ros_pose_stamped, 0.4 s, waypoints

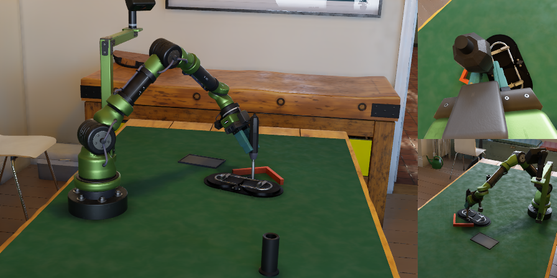R 422 307 878, 55 -34 -76, -53 -85 -1, 28. Camera 495 -1532 1449, -11 95 -29, 99 12 3
pose: {position: {x: 0.4218, y: 0.3073, z: 0.8778}, orientation: {x: 0.902, y: -0.260, z: 0.332, w: 0.091}}
gripper: {position: 0.0277}

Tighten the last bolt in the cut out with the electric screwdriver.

pose: {position: {x: 0.4221, y: 0.3052, z: 0.8728}, orientation: {x: 0.903, y: -0.259, z: 0.331, w: 0.094}}
gripper: {position: 0.0000}
